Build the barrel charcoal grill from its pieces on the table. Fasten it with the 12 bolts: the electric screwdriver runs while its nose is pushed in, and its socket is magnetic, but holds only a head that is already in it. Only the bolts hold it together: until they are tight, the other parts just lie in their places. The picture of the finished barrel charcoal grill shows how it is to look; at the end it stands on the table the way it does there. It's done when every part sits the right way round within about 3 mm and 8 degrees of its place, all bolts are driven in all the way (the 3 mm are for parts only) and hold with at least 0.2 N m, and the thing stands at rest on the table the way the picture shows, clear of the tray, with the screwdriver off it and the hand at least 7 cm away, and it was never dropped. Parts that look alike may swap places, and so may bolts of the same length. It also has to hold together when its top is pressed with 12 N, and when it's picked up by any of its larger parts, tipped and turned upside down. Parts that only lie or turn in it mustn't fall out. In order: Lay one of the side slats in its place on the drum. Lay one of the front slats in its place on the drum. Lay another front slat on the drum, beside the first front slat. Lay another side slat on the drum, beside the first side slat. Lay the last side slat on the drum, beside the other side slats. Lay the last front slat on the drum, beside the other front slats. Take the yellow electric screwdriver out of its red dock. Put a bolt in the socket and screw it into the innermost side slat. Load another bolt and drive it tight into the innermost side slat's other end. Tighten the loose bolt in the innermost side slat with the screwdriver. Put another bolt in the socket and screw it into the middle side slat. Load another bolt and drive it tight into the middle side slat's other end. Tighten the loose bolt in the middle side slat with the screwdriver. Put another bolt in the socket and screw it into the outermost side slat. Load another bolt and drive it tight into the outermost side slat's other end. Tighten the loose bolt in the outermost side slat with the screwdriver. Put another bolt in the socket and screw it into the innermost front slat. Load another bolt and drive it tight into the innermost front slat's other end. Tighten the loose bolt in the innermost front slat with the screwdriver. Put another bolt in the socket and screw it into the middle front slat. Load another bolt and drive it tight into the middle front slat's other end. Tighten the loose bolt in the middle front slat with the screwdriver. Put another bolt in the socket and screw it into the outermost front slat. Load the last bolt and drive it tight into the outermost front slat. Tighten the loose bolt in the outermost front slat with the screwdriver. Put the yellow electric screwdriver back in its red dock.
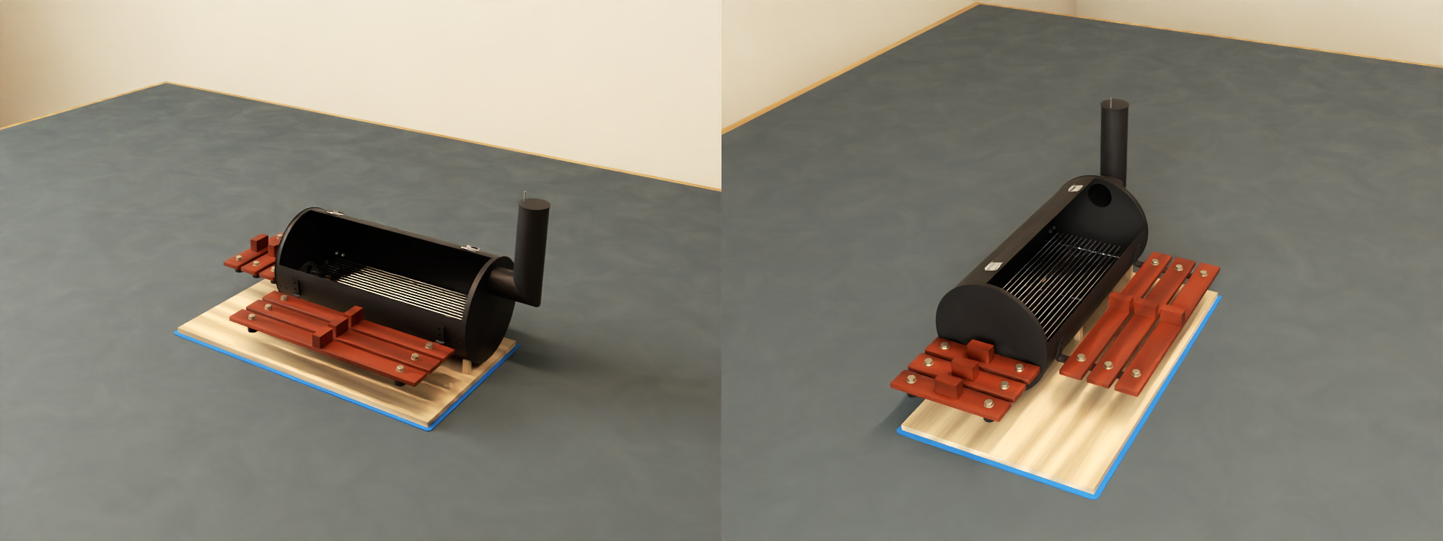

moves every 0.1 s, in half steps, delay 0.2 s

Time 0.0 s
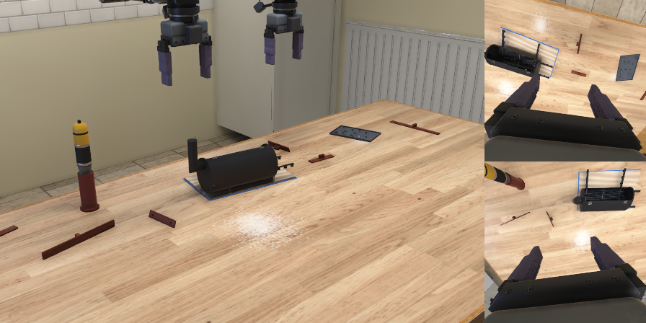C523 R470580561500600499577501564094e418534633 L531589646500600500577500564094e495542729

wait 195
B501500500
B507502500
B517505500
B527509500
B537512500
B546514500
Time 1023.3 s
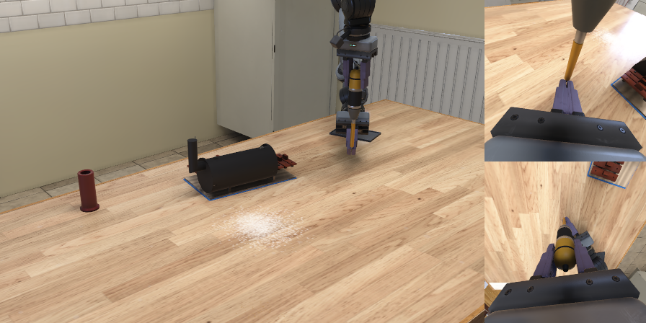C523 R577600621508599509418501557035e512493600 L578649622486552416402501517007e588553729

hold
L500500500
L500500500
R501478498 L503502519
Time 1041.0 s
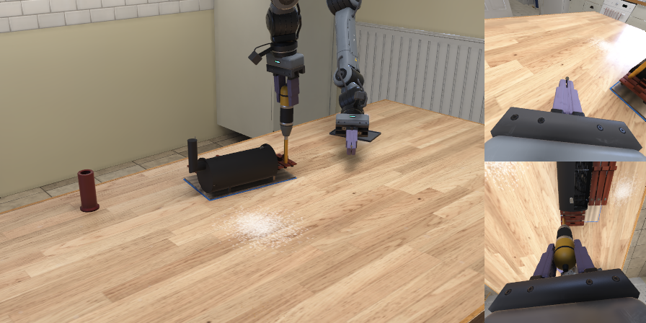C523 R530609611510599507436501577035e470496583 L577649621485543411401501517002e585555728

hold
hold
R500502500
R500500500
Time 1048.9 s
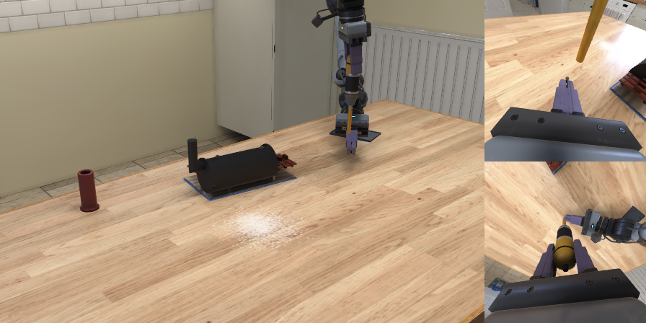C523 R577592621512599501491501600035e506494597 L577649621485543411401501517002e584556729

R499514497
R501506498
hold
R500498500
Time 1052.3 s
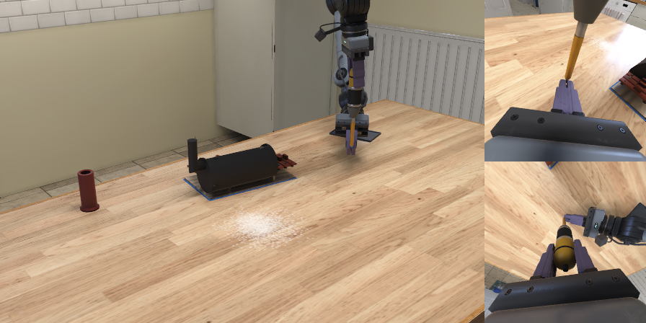C523 R577599621512599500492501600035e508498598 L577649621485543411401501517002e584555728

R499500502 L500496500498500499500
R497500501
R496502499
R498502495 L501498498
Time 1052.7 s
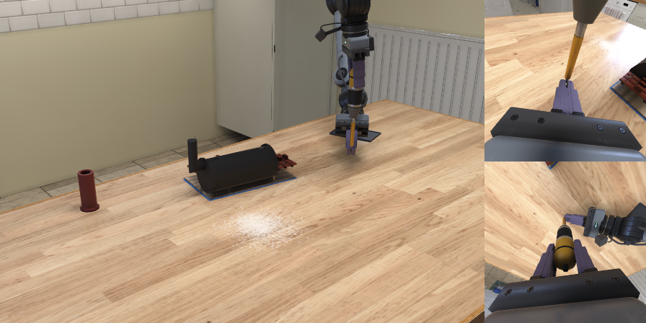C523 R577599621512599500492501600035e507498598 L577649621485543411401502517002e584555728

R500502496
R503502497
R504502500
hold
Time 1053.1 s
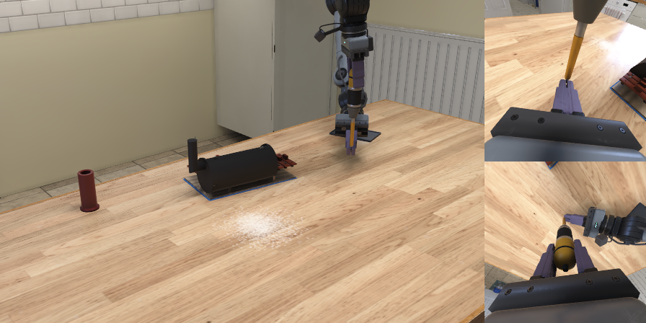C523 R577599620513599501492500600035e507498598 L577649621485543411401502517002e584555728

hold
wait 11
R502500501
R502498501
R502496501
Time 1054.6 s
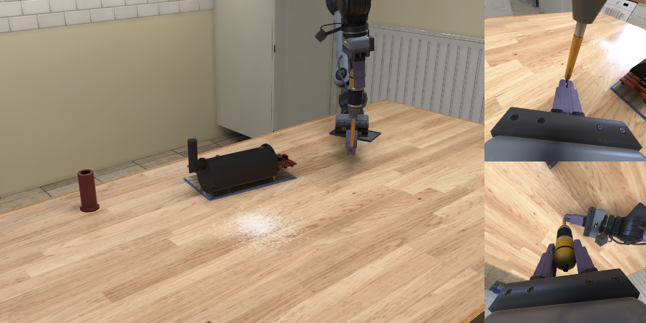C523 R578599620512599501492500600035e508498599 L577649621486543411401502517002e584555728

R500496500
hold
R499498502
R499500502
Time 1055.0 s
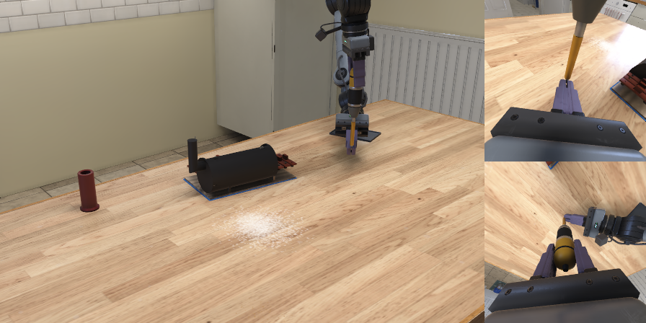C523 R577599620512599500492501600035e507497598 L577649621485543411401502517002e584555728

R500502500
hold
R503500499
hold
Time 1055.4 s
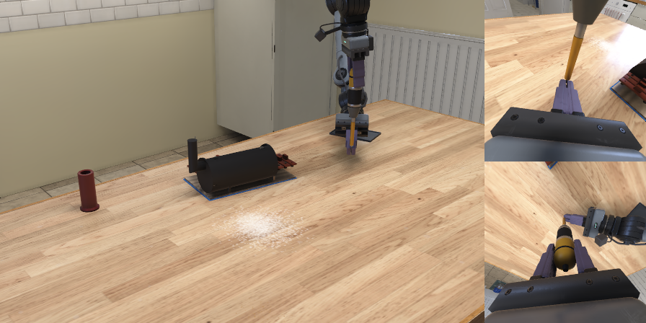C523 R577599621512599501492500600035e507498598 L577649621485543411401502517002e584555728

R501500503
R499500504
R496500500
hold
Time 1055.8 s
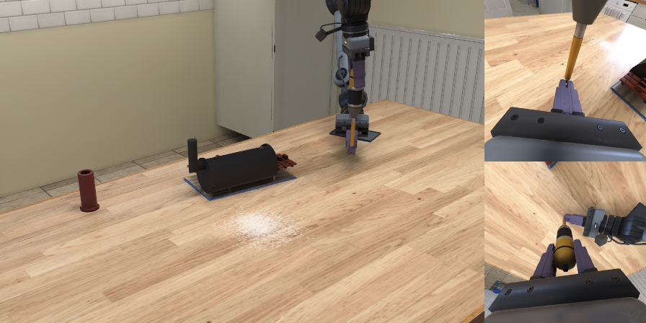C523 R578599621512599500492501600035e508498599 L577649621485543411401502517002e584555728

R498500495
R502500494
R503500497
R504498500
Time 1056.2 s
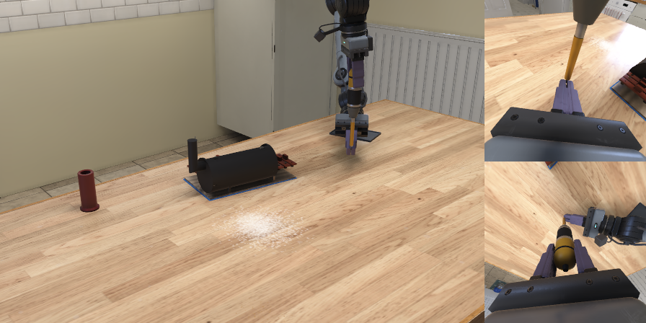C523 R577599621513599501491500600035e507498598 L577649621485543411401502517002e584555728

hold
hold
hold
hold
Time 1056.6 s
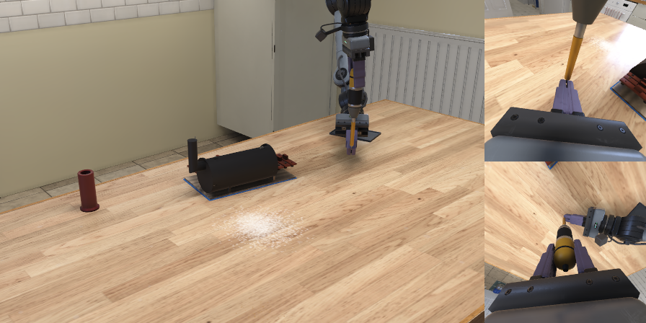C523 R578599621512599501492500600035e508498599 L577649621486543411401502517002e584555728

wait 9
R500500500498494499500
R499500502498484499500
R497500501498476499500
R498498499500474500500
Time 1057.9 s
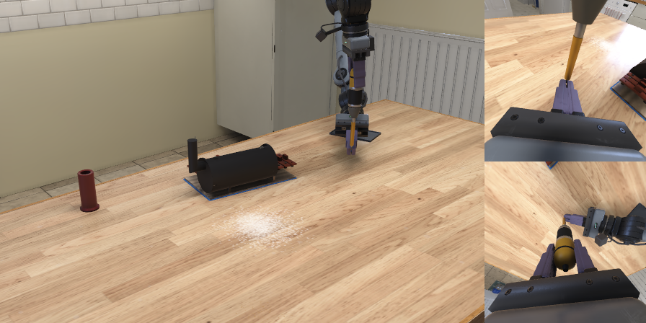C523 R578599621512599501486501599035e508498599 L577649621486543411401502517002e584555728

R501498498500476500500
R500500500500476500500
R500500500500476500500
R500500500500476500500e508488501
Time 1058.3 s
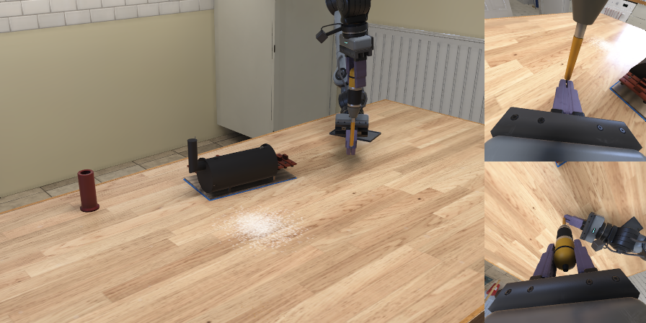C523 R577599621512599504467500594035e508496598 L577649621485543411401502517002e584555728

R502498501500474500500
R500496500498474499500
R500496500498476499500
R500498500500476500500
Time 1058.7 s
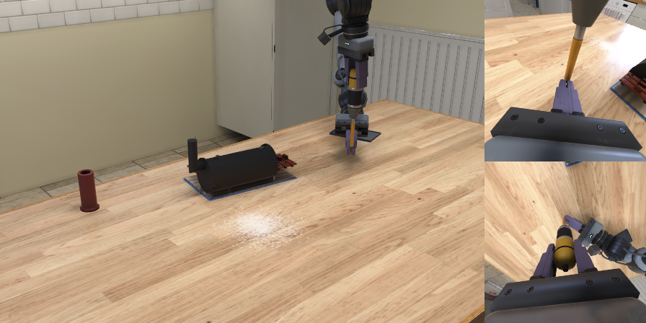C523 R577600621511599506451501587035e509494599 L577649621486543411401502517002e584556729

R500498500500476500500
R500498500500476500500 L500500500
R500498500500474500500
R500498500500474500500
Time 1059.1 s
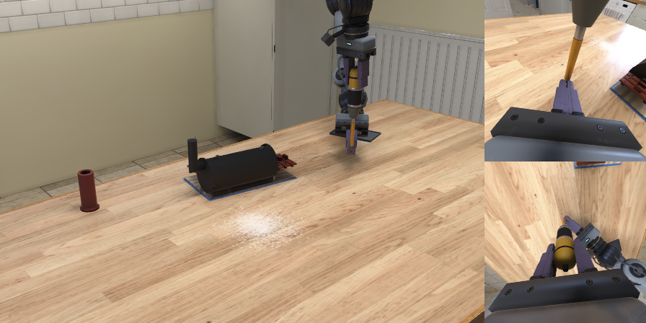C523 R577600621510599508434501575035e510493599 L577649621485543411401502517001e584556729

R500496500500476500500
R502496501500476500500
R502498501500476500500e512486507
R500498500500476500500
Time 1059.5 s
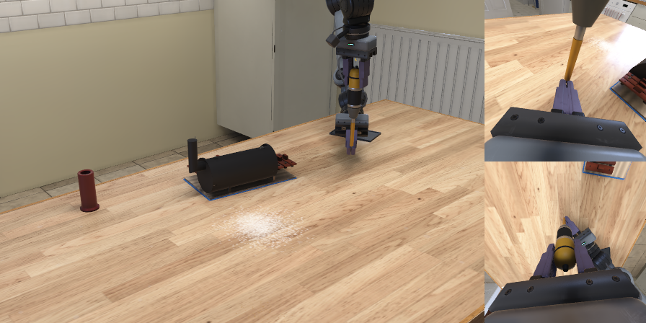C523 R577599621508599509422501563035e512491600 L577649621485543411401502517002e584556729

R498498499498476499500
R500498500498474499500
R500498500500474500500
R500498500500476500500
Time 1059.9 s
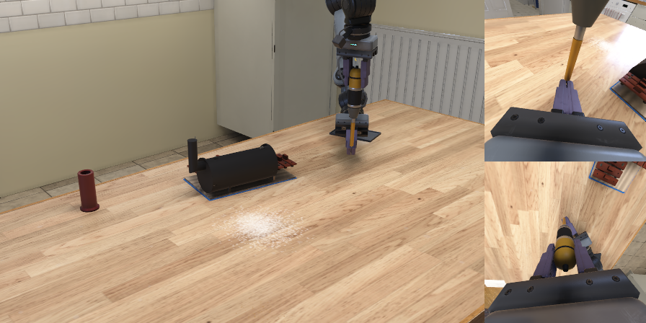C523 R577600621507599510412501547035e514489601 L577649621486543411401502517001e584555728

R498498499500482500500
hold
hold
hold
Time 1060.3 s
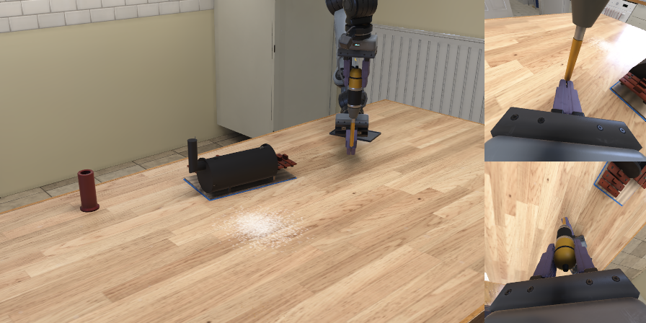C523 R577600621505599511406501533035e515488602 L577649621485543411401502517002e584555728

hold
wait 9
R500498500500506500500
R503496499500512500500
R503496499500522500500
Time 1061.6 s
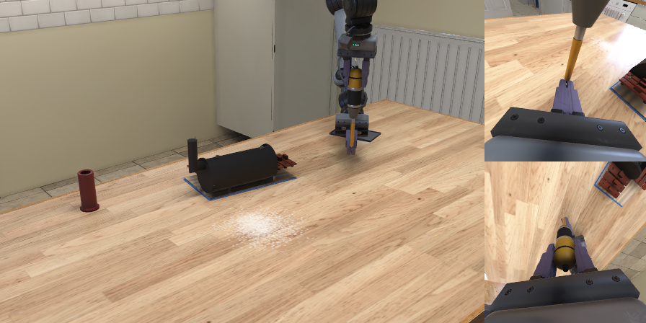C523 R577600621505599511406501535035e514488602 L577649621485543411401502517002e584555728

R503496499500530500500
R500498500500534500500
R501498498501532498500
R501498498500514500500
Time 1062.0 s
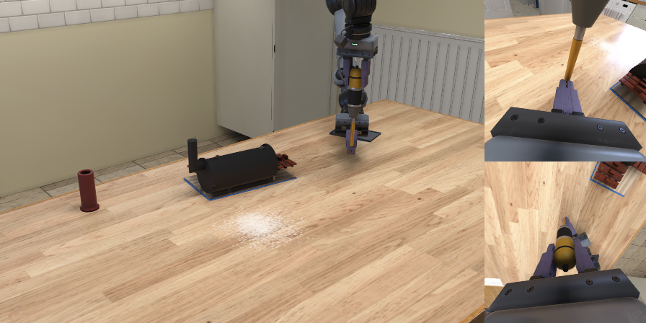C523 R577600621507599510415501553035e513490600 L577649621485543411401502517001e584555728

R501500498500498500500
R500500500500494500500
hold
hold
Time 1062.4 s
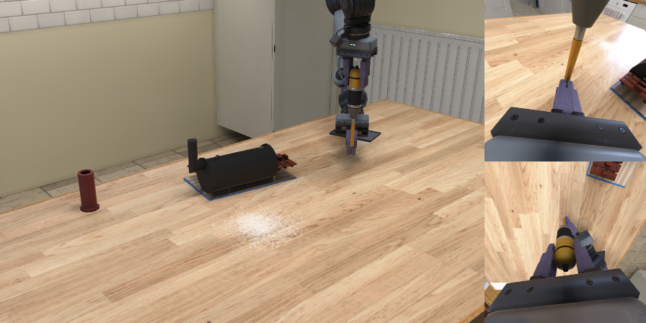C523 R577600621508599510418501557035e512491600 L577649621485543411401502517001e584555728

hold
hold
hold
hold
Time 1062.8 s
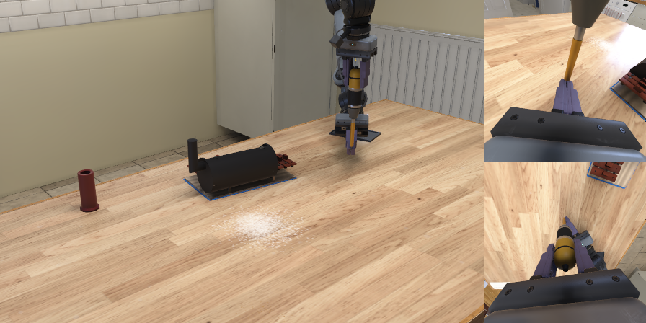C523 R577600621508599510418501557035e512491600 L577649621485543411401502517001e584555728

hold
hold
hold
hold
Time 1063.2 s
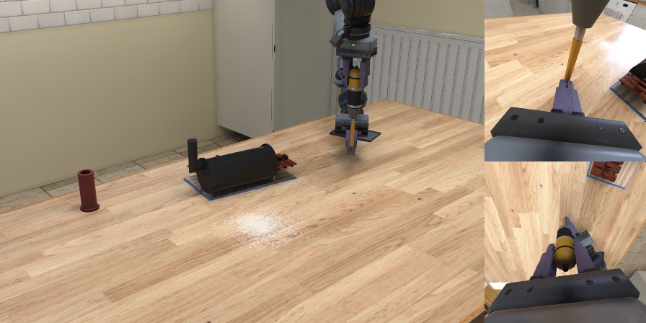C523 R577600621508599510418501557035e512491600 L577649621485543411401502517002e584555728

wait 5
L500500500500500500514
L500500500500500500507
hold
hold
hold
hold
R501488498 L503502508
R501464498e497472492 L505506530
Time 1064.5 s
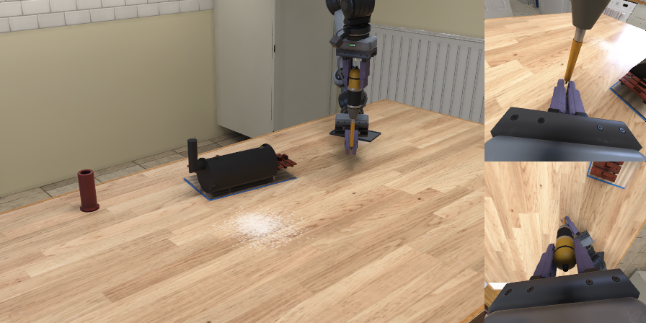C523 R577600621508599510418501557035e512491600 L577649621485543411401502517008e584555728

R487448501503502497500 L510510558503500497500
R453452505512506492500 L517512582511502489500
R420472512518510488500 L520512592520506482505
R402494513518514488500 L517512588531510476500
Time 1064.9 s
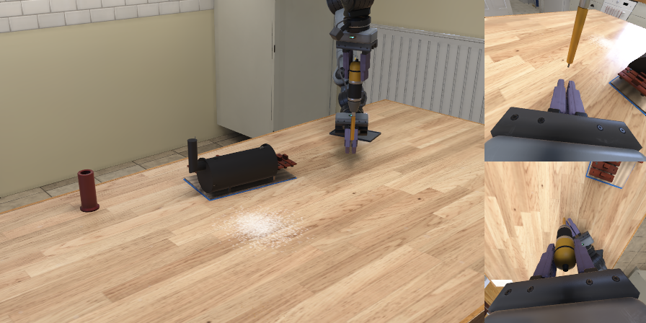C523 R572591621511599513419501559035e505486594 L580651633487547413402505517008e589555738

R396508513514516491500e380512455 L518508580539514472509
R395508510509518495500 L518504574541516471500
R391502509499518502500 L519502572541518471511
R390496506492516510500e432488488 L517502571543520472500
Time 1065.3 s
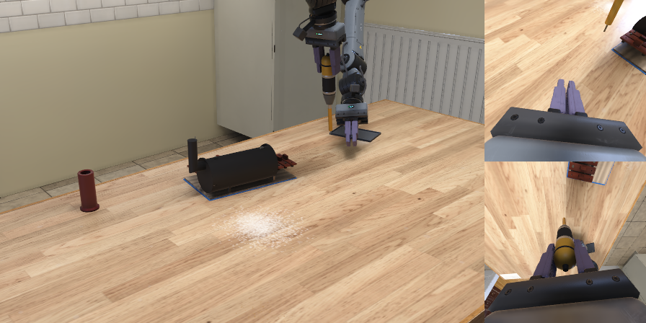C523 R553592623520596521426501567035e478488583 L583652649490568427405516528009e603547751

R395500504488514515500 L517500571543522474500
R408516500487512516500 L519496572544522476500
R429532500490508515500 L519494576546522477500
R463538501494502509500 L519494578547524480500
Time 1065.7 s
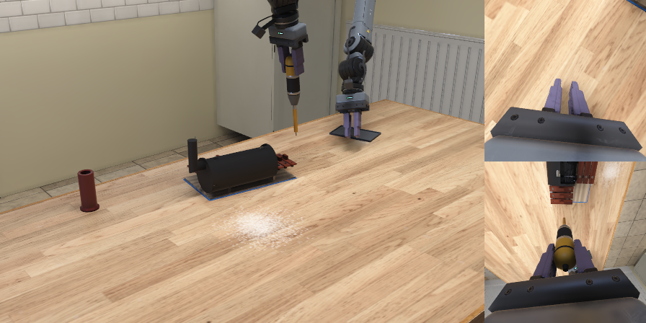C523 R527593625514598510435501576035e466487581 L587652668499591458417522551019e611540753

R489532500497500503500 L520494581547524484500
R499518497 L523494584547524484500
R500508500 L521502583544522487500
L516526573533516492500
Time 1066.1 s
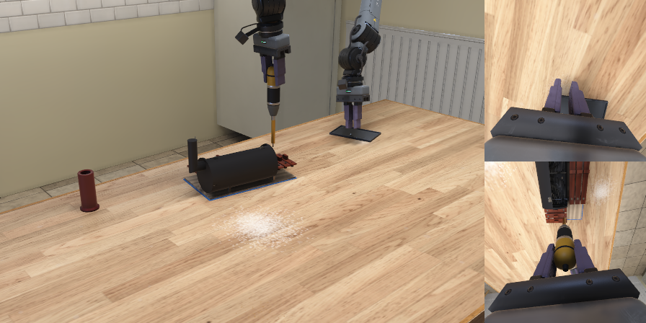C523 R522600625510599507436501577035e467491582 L592650687507599490431512571019e616536750

L511542554523510496500
L504540527512506498500
L500530504
L500520500
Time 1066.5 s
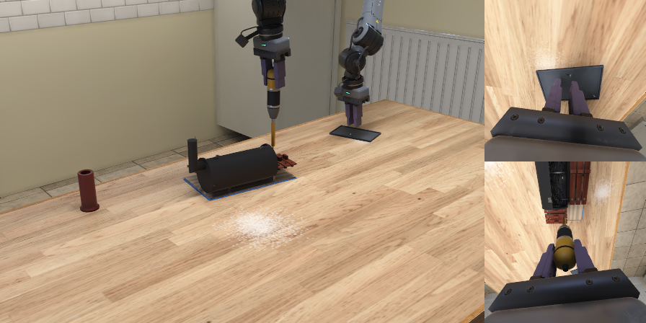C523 R522601625510599507436501577035e467491582 L594656699511599507437502578019e614538746

L500510500
hold
hold
hold
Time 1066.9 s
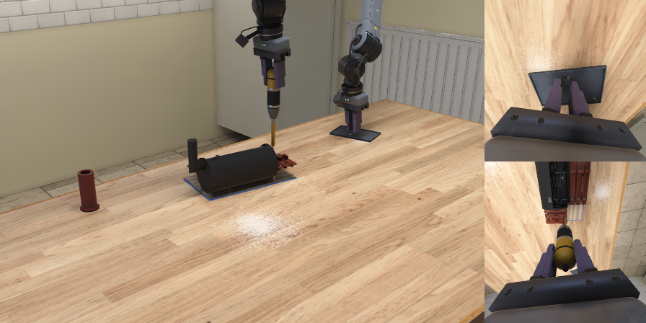C523 R522601625510599507436501577035e467491582 L594660699511599507438501578019e612539745

hold
hold
hold
hold
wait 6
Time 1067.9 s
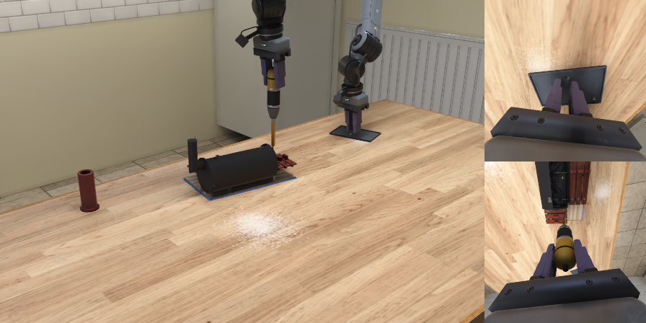C523 R522601625510599507436501577035e467491582 L594660699511599507438501578019e612539745

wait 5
R500502500
R500510500e506502500
R499516502
R499514502
